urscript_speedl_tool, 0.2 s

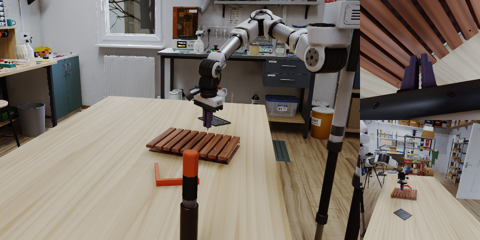R 112 399 1258, 1 99 14, -66 -10 75, 6. Base. Camera 494, 0 29 96, 100 -1 0

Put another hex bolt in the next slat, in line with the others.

speedl(in_tool([0.166, -0.139, -0.021, 0.04, -0.60, -0.10]), a=5)
rq_move(255)
set_base([0.000, 0.000, 0.00])
